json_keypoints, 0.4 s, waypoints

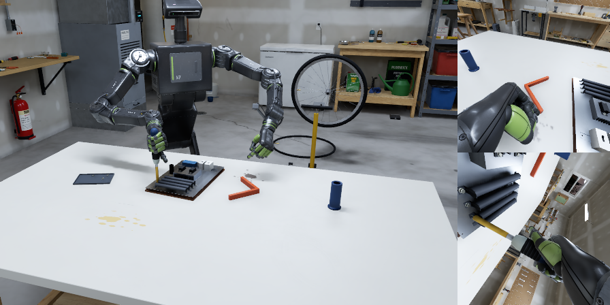R 620 -329 928, 60 -76 -25, 77 63 -4, 0, tips 65 96 78, 21 30 71, 5 29 61, -11 28 56, -27 37 70. L 638 95 857, -17 -61 -77, -98 15 10, 0, tips 21 -44 80, 17 -47 124, 6 -44 74, -10 -40 66, -22 -38 60. Base. Camera 2033 -606 1476, -86 37 -36, 40 92 0
{"right": {"points": [547.6, -238.3, 958.6, 612.2, -335.4, 928.6, 627.6, -322.7, 927.7], "thumb": [64.8, 96.5, 77.9], "index": [20.9, 29.8, 70.9], "middle": [5.3, 28.7, 61.2], "ring": [-10.9, 27.7, 55.8], "little": [-27.2, 37.1, 69.8]}, "left": {"points": [658.6, 168.8, 949.8, 628.2, 96.6, 858.4, 647.9, 93.6, 856.4], "thumb": [21.5, -44.1, 80.4], "index": [17.3, -47.0, 124.1], "middle": [6.1, -43.5, 74.3], "ring": [-10.3, -40.1, 65.6], "little": [-22.2, -38.5, 59.6]}, "base": [0.0, 0.0, 0.000]}

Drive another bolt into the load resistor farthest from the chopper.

{"right": {"points": [546.7, -236.9, 956.9, 611.0, -334.0, 926.3, 626.9, -321.1, 925.4], "thumb": [64.1, 95.8, 79.6], "index": [21.1, 29.6, 68.6], "middle": [5.5, 30.7, 58.9], "ring": [-10.9, 28.9, 53.3], "little": [-27.3, 37.5, 67.1]}, "left": {"points": [658.6, 168.8, 950.0, 628.2, 96.7, 858.4, 647.9, 93.7, 856.4], "thumb": [21.5, -44.1, 80.3], "index": [16.9, -46.9, 124.0], "middle": [6.2, -43.4, 75.0], "ring": [-10.3, -40.0, 65.5], "little": [-22.2, -38.4, 59.5]}}
